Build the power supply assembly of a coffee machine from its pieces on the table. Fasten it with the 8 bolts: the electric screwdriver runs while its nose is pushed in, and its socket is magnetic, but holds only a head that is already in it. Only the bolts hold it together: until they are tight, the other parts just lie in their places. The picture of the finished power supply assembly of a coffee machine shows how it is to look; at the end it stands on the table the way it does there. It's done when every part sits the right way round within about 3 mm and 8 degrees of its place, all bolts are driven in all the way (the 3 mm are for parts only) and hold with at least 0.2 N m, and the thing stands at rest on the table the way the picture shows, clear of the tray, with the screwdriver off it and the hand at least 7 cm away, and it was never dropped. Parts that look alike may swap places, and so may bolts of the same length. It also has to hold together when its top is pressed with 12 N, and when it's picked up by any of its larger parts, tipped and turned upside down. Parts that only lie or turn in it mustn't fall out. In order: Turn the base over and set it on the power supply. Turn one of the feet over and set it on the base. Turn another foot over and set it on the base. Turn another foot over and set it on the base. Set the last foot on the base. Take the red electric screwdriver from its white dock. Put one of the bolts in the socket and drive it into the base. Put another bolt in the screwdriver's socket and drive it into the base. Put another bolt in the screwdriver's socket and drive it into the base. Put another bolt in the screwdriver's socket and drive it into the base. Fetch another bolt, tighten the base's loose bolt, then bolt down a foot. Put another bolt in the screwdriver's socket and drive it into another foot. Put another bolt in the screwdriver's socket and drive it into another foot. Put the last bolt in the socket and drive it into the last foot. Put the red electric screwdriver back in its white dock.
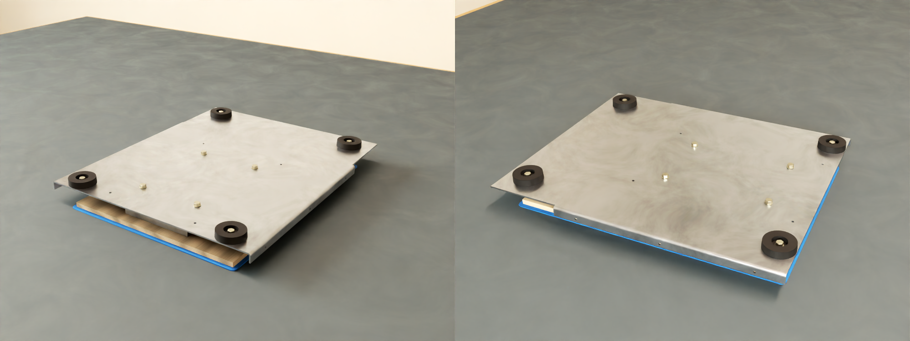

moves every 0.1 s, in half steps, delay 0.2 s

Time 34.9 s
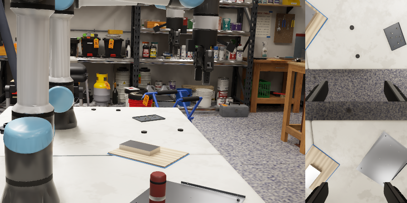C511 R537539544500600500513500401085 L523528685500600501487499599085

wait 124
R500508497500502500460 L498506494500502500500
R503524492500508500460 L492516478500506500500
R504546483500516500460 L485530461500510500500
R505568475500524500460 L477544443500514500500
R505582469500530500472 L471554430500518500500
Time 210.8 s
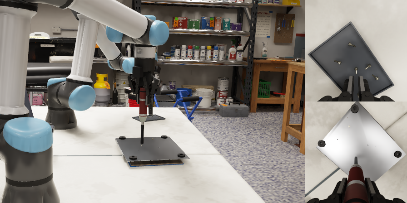C511 R492566599500600500584500446032 L500609744505600500504500600008

hold
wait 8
R500500500 L500502500500502500500
R500504500 L503506500500506500500
R502506499 L503510500500510500500
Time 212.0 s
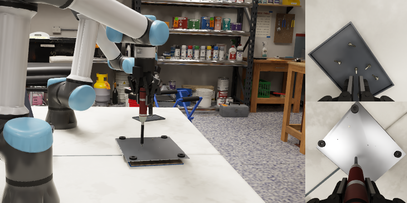C511 R492566599500600500584500446032 L500609744505600500504500600008

R500506500 L502510499500510500500
R500504500 L500512500500508500500
R500502500 L500514500
R500502500 L500512500
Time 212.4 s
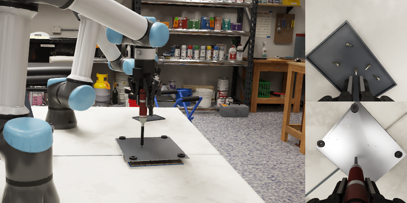C511 R492568599500600500584500446032 L501611744505600500511500599008

R500502500 L502508499
R500502500 L502506499
L500504500
hold
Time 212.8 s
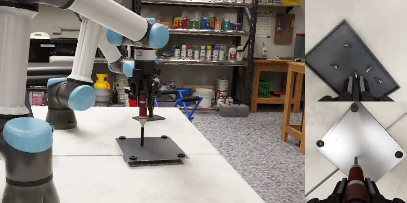C511 R492568599500600500584500446032 L501613744505600500512500599008

L500502500
hold
hold
hold
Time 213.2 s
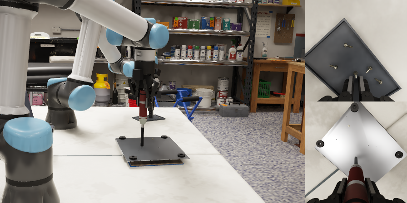C511 R492569599500600500584500446032 L501614744505600500512500599008

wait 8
R500500500 L500500500500500500492
R500502500
R500504500
R498506501
R498506501
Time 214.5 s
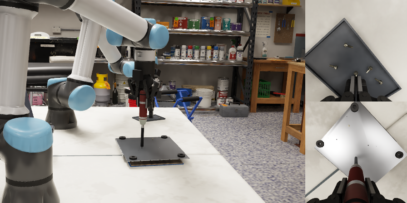C511 R492569599500600500584500446032 L501613744505600500512500599002

R497508500
R497510500
R496508501
hold
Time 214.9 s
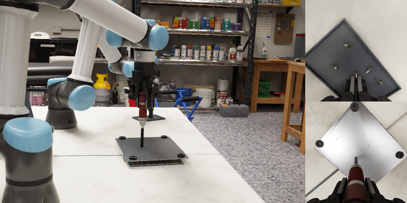C511 R492570599501600500584500446032 L501613744505600500512500599002

hold
hold
hold
hold
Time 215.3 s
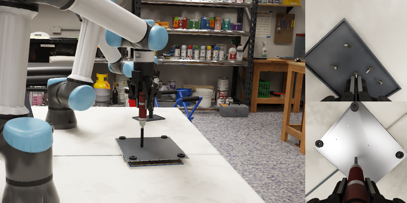C511 R492570599501600500584499446032 L501613744505600500512500599002

R500506500
hold
R502506499
hold
